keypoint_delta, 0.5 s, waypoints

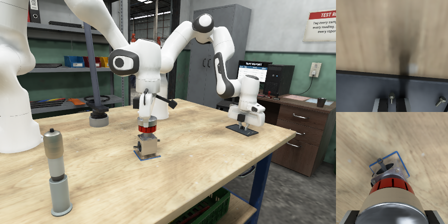R -66 243 709, 0 100 0, -1 0 -100, 74. L 440 373 1032, 0 100 0, 64 0 -77, 9. Camera 389, 1 28 96, 100 -5 0

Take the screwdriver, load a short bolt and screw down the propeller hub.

R501505500500500489500500509 L500500500503501496497501503
